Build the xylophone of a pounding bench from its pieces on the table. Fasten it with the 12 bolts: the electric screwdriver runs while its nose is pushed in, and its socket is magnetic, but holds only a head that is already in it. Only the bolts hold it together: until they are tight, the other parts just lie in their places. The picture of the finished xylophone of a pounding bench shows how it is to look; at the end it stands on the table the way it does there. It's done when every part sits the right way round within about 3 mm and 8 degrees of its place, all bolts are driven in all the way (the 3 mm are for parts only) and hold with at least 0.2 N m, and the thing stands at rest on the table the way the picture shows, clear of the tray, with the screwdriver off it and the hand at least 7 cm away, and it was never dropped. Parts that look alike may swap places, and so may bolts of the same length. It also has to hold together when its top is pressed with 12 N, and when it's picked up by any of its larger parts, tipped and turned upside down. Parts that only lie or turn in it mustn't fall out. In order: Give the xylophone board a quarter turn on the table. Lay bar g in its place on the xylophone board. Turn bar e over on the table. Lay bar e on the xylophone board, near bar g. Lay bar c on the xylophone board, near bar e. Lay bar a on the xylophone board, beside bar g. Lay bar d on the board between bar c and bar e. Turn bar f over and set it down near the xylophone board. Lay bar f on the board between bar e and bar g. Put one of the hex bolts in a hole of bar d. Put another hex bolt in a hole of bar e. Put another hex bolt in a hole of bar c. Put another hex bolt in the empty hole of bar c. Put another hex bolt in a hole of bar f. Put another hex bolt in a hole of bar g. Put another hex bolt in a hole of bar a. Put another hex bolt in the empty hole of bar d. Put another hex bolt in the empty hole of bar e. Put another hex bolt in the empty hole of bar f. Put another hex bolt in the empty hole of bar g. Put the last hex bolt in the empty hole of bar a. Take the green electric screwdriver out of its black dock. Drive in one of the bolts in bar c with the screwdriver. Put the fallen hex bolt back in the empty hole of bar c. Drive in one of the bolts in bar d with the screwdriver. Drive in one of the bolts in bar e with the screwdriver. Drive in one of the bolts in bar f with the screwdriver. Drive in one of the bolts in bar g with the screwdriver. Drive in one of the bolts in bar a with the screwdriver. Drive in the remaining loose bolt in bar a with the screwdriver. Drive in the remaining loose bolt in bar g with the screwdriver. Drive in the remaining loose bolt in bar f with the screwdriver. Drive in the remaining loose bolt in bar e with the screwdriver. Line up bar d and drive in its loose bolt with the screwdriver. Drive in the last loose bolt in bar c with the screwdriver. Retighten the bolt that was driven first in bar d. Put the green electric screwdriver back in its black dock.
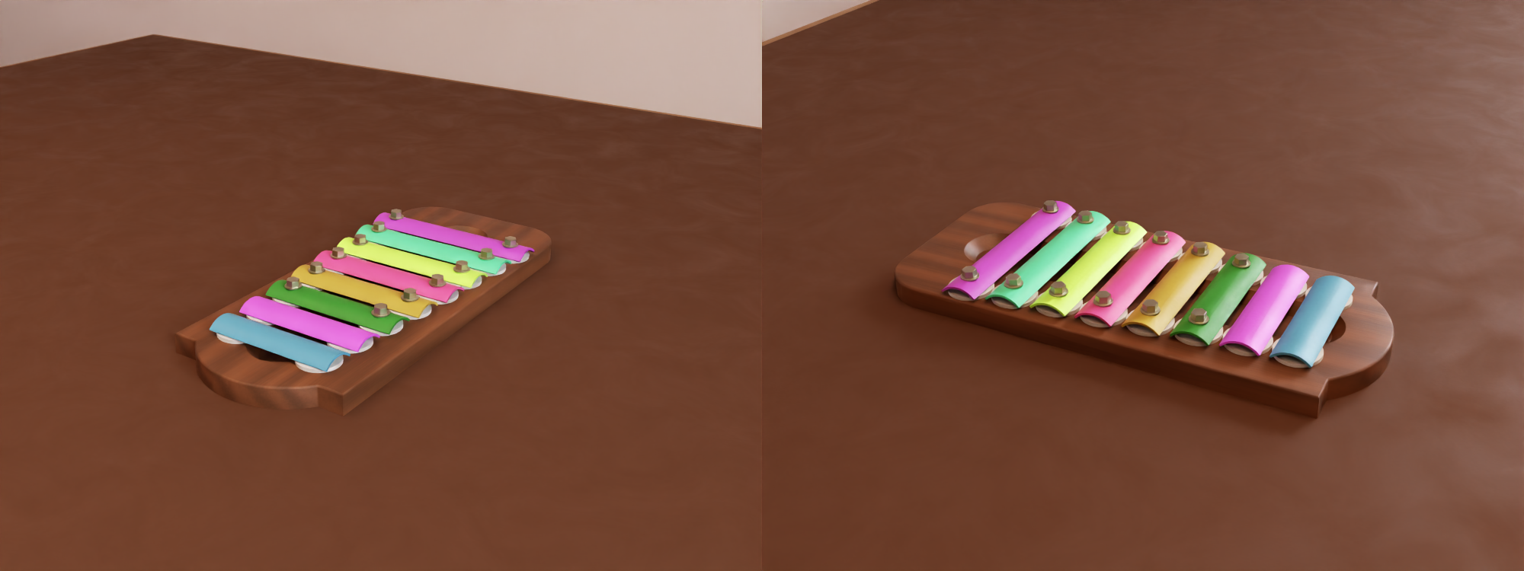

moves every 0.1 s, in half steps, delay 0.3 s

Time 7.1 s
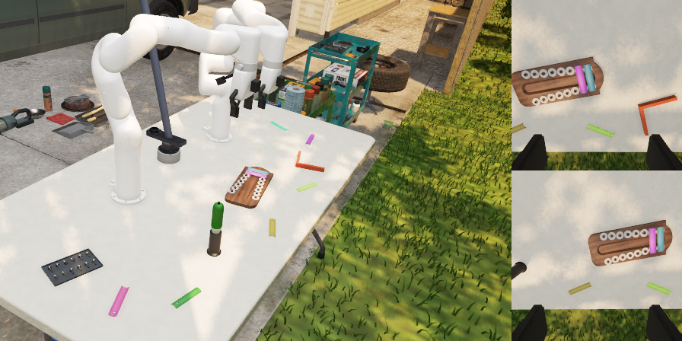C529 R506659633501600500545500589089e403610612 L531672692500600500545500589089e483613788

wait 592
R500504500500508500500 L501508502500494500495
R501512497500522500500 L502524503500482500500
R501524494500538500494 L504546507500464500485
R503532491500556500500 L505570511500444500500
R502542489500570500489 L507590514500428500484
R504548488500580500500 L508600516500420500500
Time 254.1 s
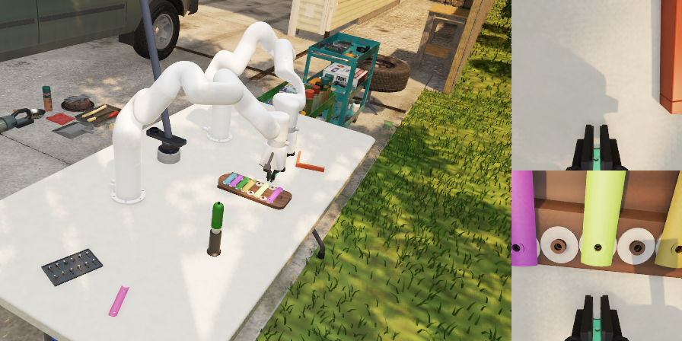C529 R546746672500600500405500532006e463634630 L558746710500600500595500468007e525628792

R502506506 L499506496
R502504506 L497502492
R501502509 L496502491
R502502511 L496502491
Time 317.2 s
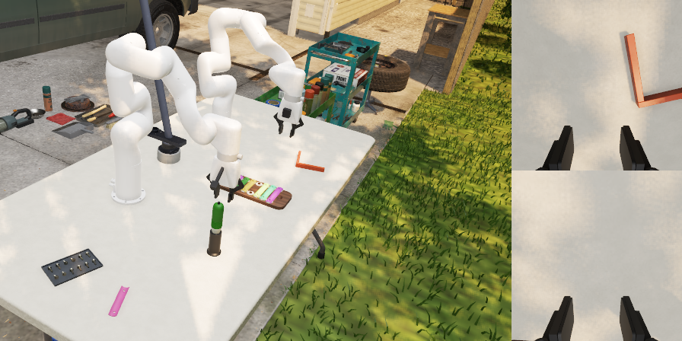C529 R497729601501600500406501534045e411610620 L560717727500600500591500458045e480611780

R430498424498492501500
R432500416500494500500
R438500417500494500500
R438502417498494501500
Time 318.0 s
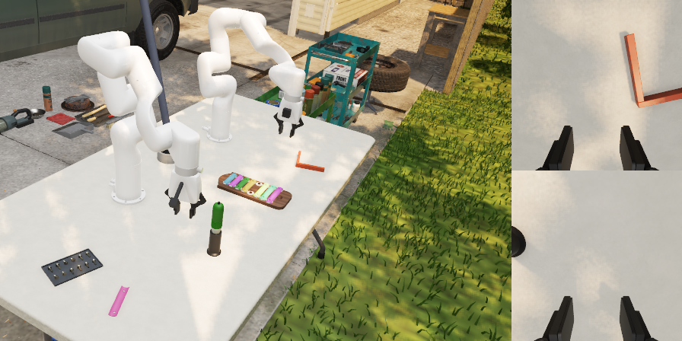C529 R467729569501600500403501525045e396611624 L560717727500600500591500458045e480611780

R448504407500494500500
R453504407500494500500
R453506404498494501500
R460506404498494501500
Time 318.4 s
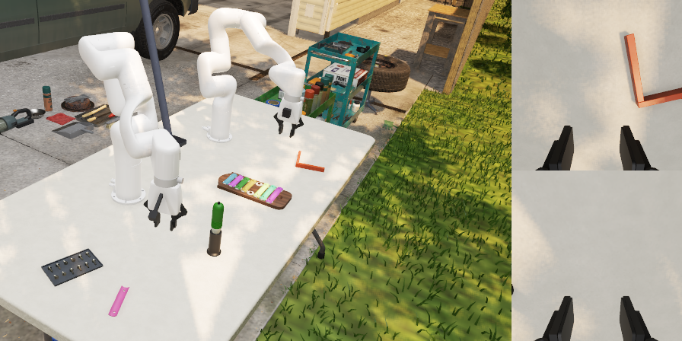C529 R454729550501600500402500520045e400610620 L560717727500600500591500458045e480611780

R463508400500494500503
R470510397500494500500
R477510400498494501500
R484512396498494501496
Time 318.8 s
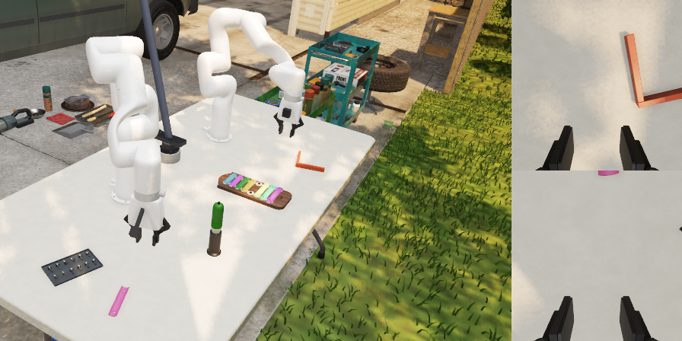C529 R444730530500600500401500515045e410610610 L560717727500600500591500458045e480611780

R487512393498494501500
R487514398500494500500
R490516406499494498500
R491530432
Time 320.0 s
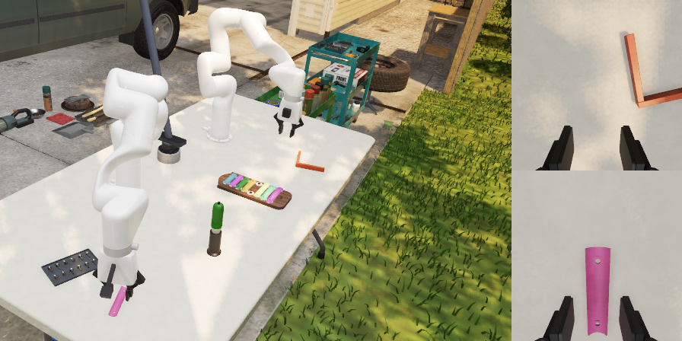C529 R436744488500600500400500507044e433627577 L560717727500600500591500458045e480611780

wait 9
R500500500500500500494
hold
R497504499500500500484
R497508499
R496510501500500500488
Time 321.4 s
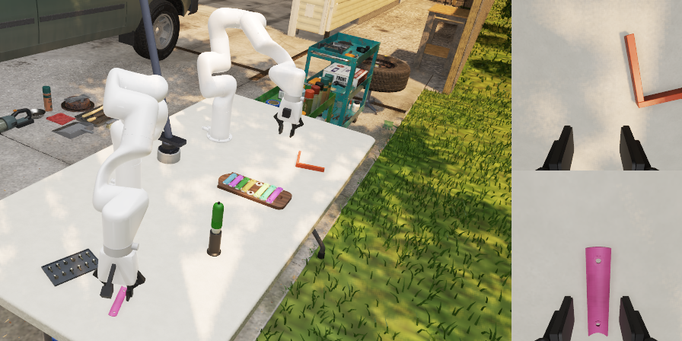C529 R436744488500600500400500507044e433627577 L560717727500600500591500458045e480611780

R497508499
R494508499
R499508498
R499506498
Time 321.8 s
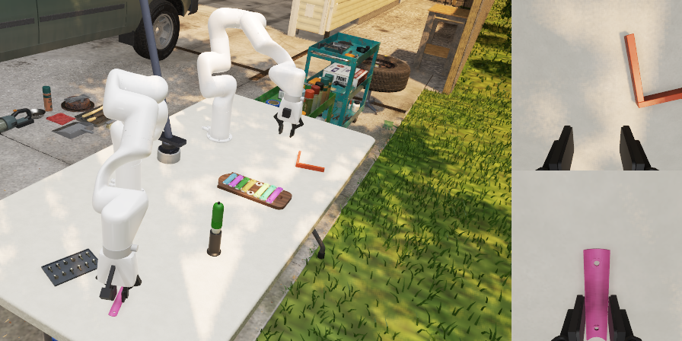C529 R435745487500600500400500507022e433627576 L560717727500600500591500458045e480611780

R500506500
R497506499
R500500500
hold
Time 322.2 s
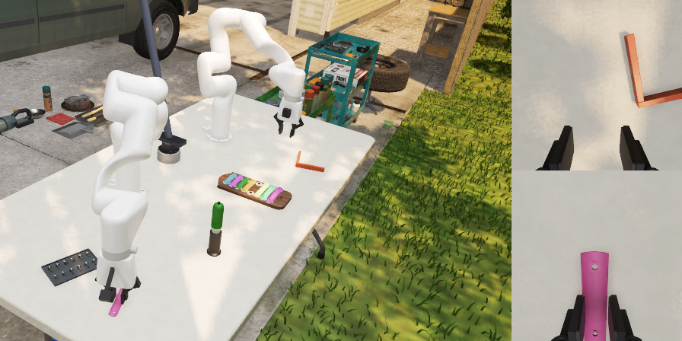C529 R435746487500600500400500507022e433628575 L560717727500600500591500458045e480611780

R502494499
hold
hold
hold
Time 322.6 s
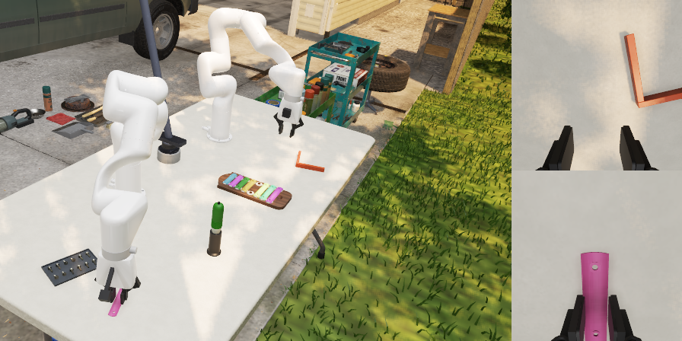C529 R435746487500600500400500507022e433628575 L560717727500600500591500458045e480611780

hold
R500500500500500500497
R500502500
R503502501500500500493
R504504499
R503506501500500500491
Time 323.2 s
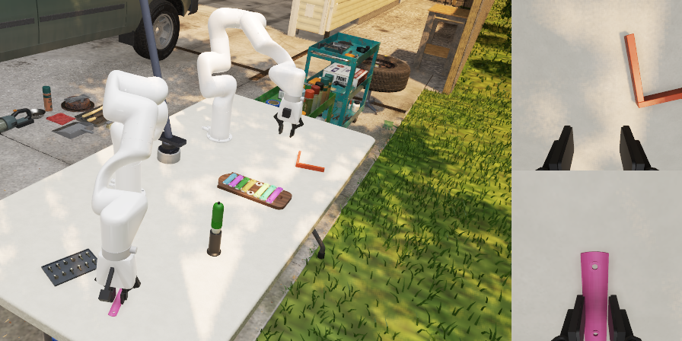C529 R435746487500600500400500507022e433628576 L560717727500600500591500458045e480611780

R504506499500500500497
R503506501500500500497
R503504501
R506504501
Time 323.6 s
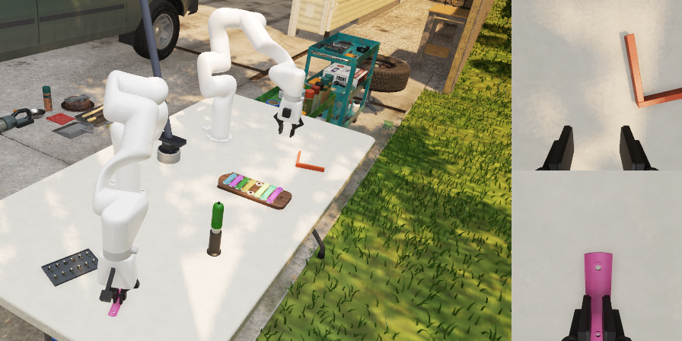C529 R436746487500600500400500507008e433628575 L560717727500600500591500458045e480611780

R504504502500500500503
R503502501
R503500501
R503500501500500500497
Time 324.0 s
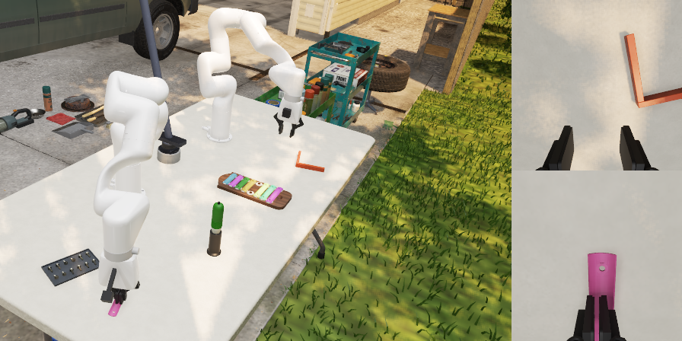C529 R436747487500600500400500507003e434628575 L560717727500600500591500458045e480611780

R503498501
R503498501
R502496499500500500507
R499494498
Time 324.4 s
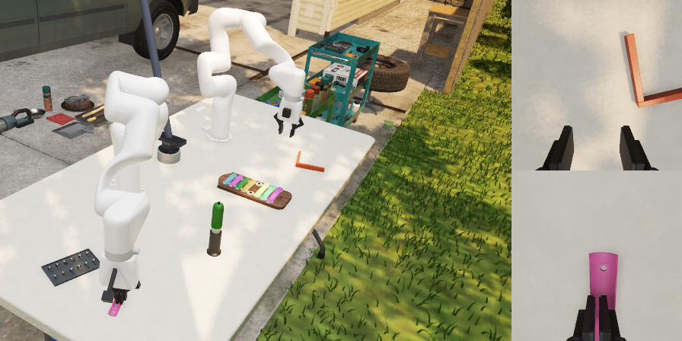C529 R437747487500600500400500507003e434628575 L560717727500600500591500458045e480611780

R501492497
R500492500
R501492502
R498492501
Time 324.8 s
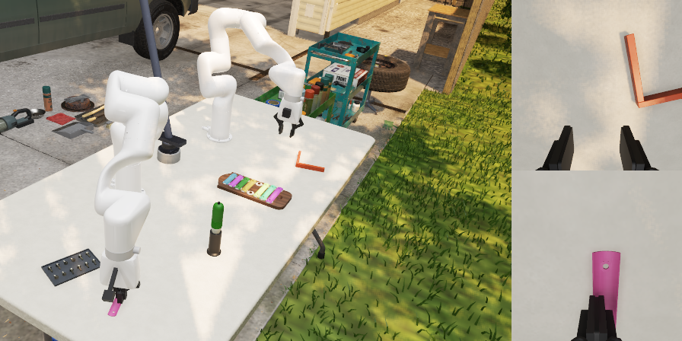C529 R437746487500600500400500507003e434628576 L560717727500600500591500458045e480611780

R500494500
hold
hold
hold
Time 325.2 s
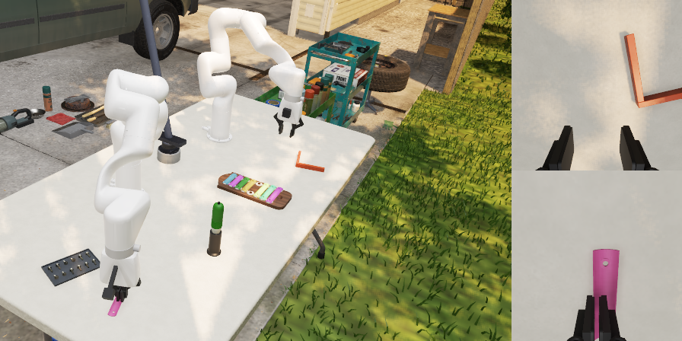C529 R437744487500600500400500507004e433627576 L560717727500600500591500458045e480611780

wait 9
R500500500500500500505
hold
R500500500500500500514
hold
hold
hold
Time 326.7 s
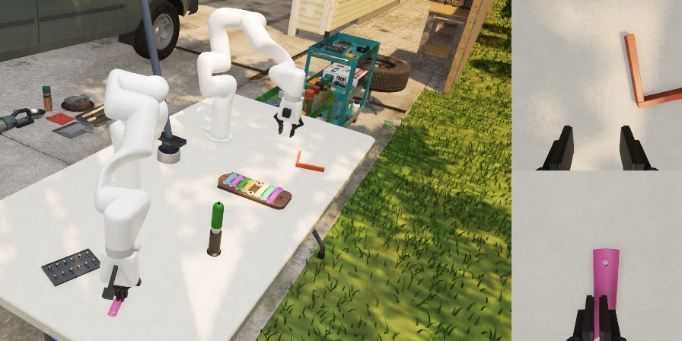C529 R437744487500600500400500507007e433627577 L560717727500600500591500458045e480611780

R499500498500500500512
R500490500
R500480500500500500517
R502470499
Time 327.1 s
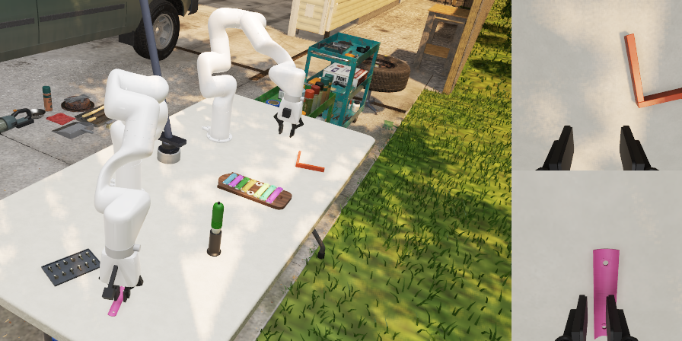C529 R437744487500600500400500507018e433627577 L560717727500600500591500458045e480611780

R500470500501500502508
R500474500
R499482498
R498492501
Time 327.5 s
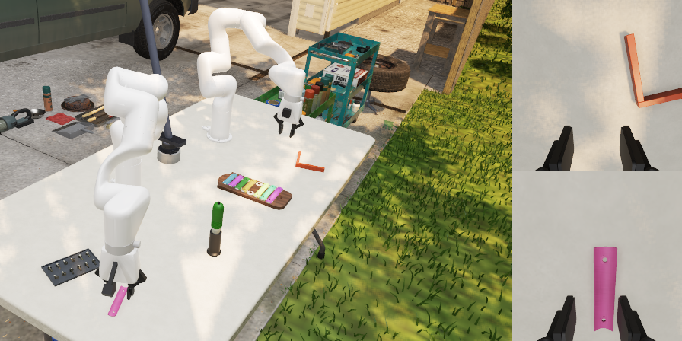C529 R437741487500600500400500507040e432626578 L560717727500600500591500458045e480611780

hold
hold
hold
hold
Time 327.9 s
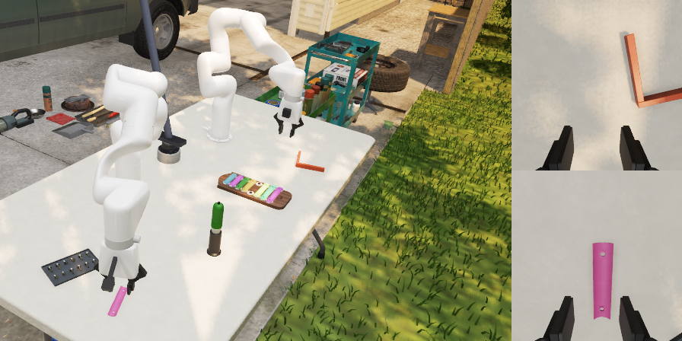C529 R437737487500600500400500507044e432625580 L560717727500600500591500458045e480611780

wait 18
R498500501
R492500503
R488504503
R489518502
R497532502
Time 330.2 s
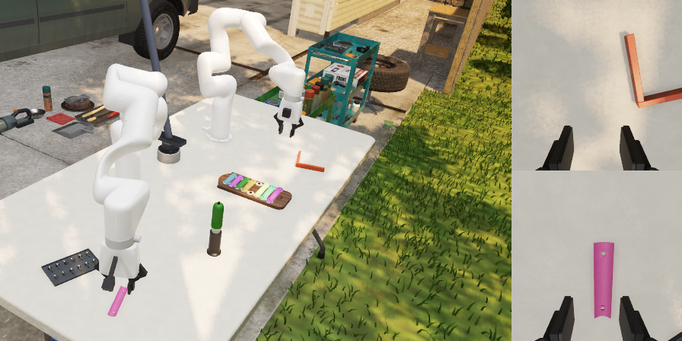C529 R437737487500600500400500507044e432624580 L560717727500600500591500458045e480611780

R501534502500498500500
R499522498
R499510498
hold
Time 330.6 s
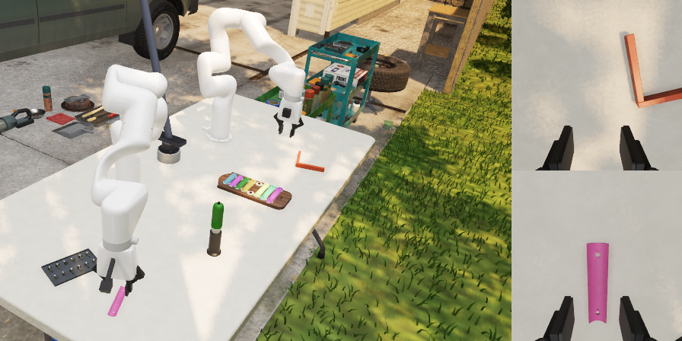C529 R435740488500600500400499507044e432625578 L560717727500600500591500458045e480611780

hold
hold
hold
hold
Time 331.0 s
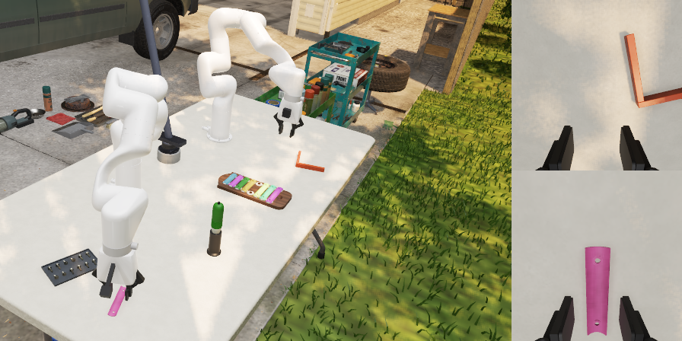C529 R435743488500600500400500506044e433626577 L560717727500600500591500458045e480611780

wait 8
R500500500500500500494
R500502500
R500506500500500500484
R497508499
R494508499500500500492
R494508499
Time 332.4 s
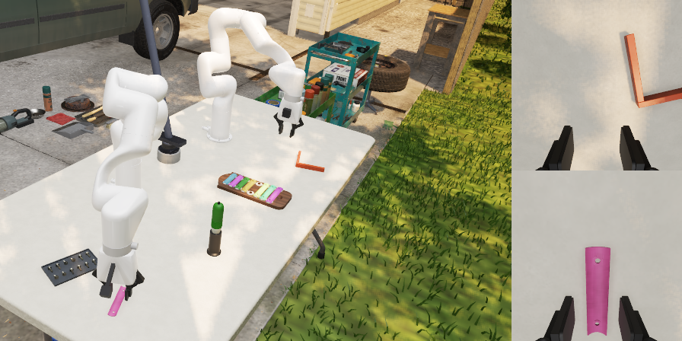C529 R435743487500600500400500506039e432626577 L560717727500600500591500458045e480611780

R497508499
R500508500
R499506498
R500506500
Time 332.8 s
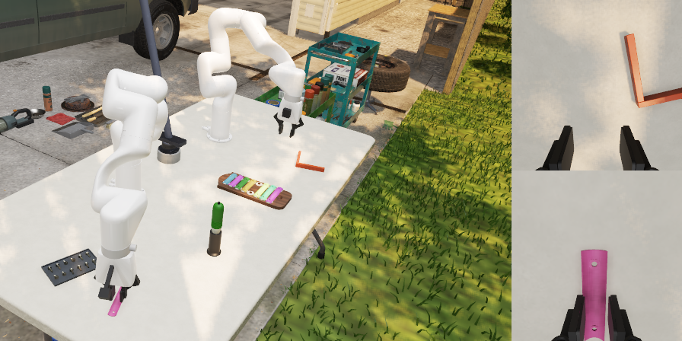C529 R434745487500600500400500506022e433627576 L560717727500600500591500458045e480611780

R500506500
R500508500
R498508501
hold
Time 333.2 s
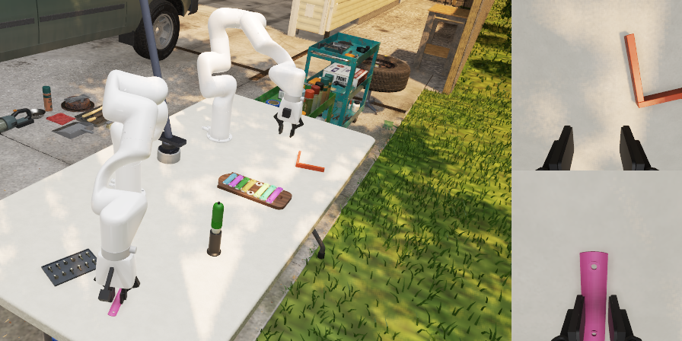C529 R434746487500600500400500506022e433628576 L560717727500600500591500458045e480611780

R500500500
hold
hold
hold
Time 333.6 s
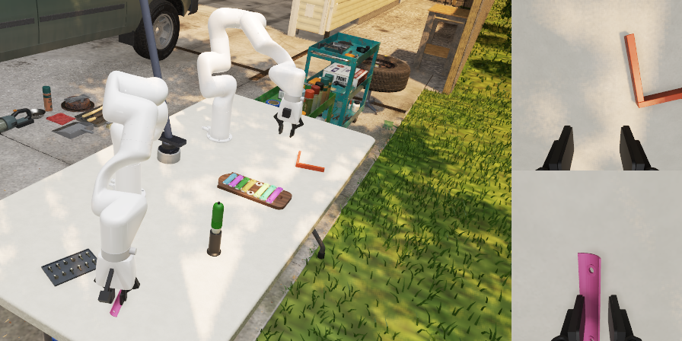C529 R434748487500600500400500506022e433628575 L560717727500600500591500458045e480611780

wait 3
R500500500500500500496
hold
R503500501500500500492
R504500499
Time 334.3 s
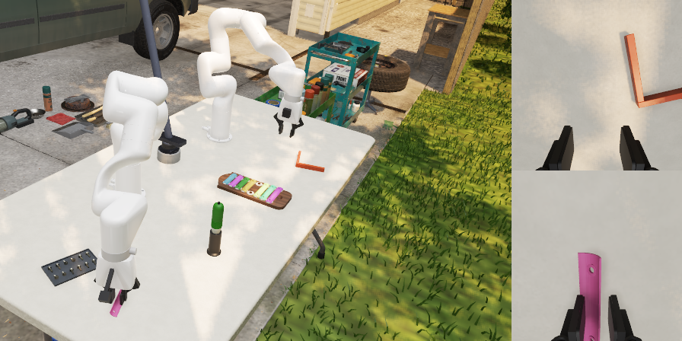C529 R434747487500600500400500506022e433628575 L560717727500600500591500458045e480611780

R504500499500500500496
R504500499
R504500499500500500497
R506500498
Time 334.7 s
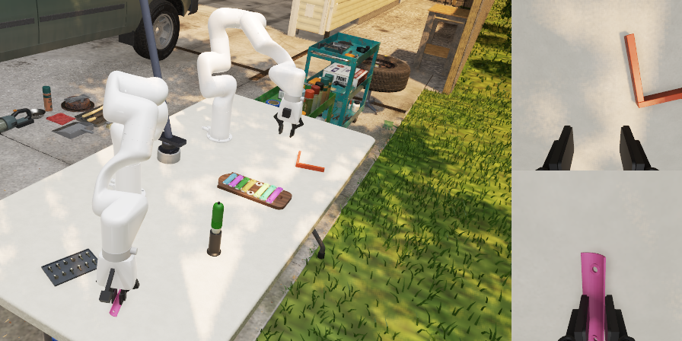C529 R435747487500600500400500506013e433628575 L560717727500600500591500458045e480611780

hold
R504502499
R504502499500500500497
hold
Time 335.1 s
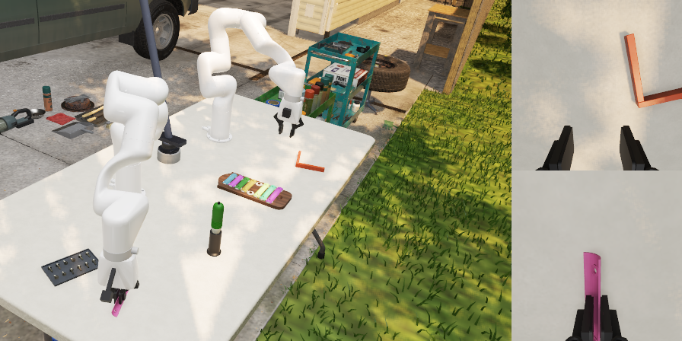C529 R436747487500600500400500506005e433628575 L560717727500600500591500458045e480611780

R503504501
R501504502
R501502502
R501500502
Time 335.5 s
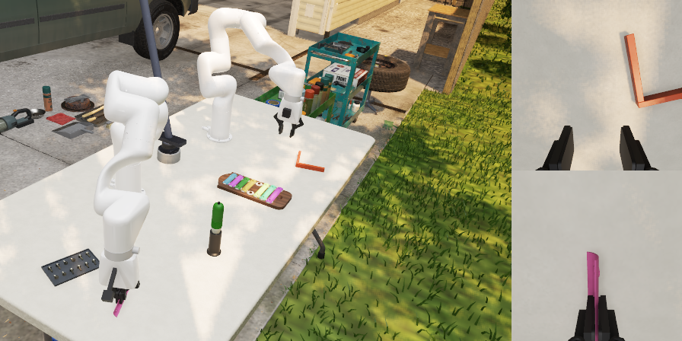C529 R436746487500600500400500506002e433628575 L560717727500600500591500458045e480611780

R501498502
R500496500
R499492498
R499490498
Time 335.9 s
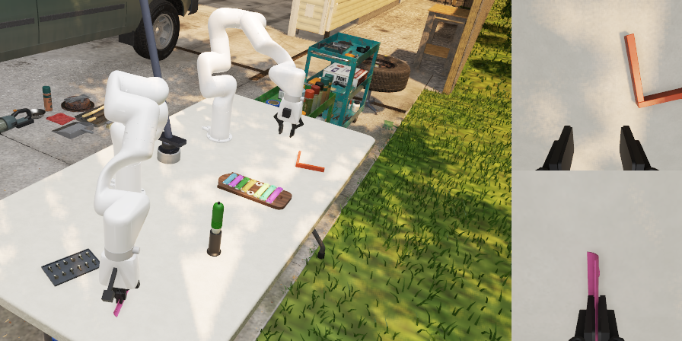C529 R437746487500600500400500506002e434628576 L560717727500600500591500458045e480611780

R500490500
R501494502
hold
hold
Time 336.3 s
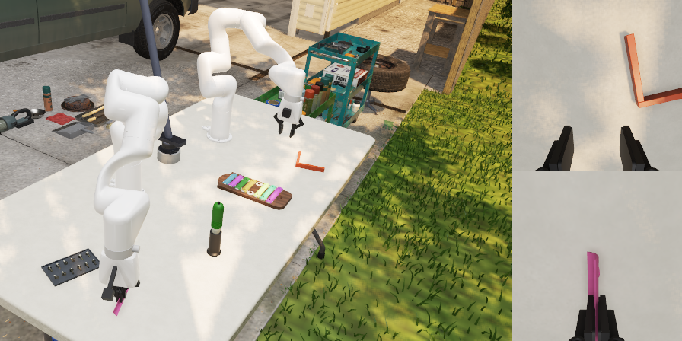C529 R437745487500600500400500506001e433628576 L560717727500600500591500458045e480611780

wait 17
R500490500
R499474498
R499458503500502500500
R498452516
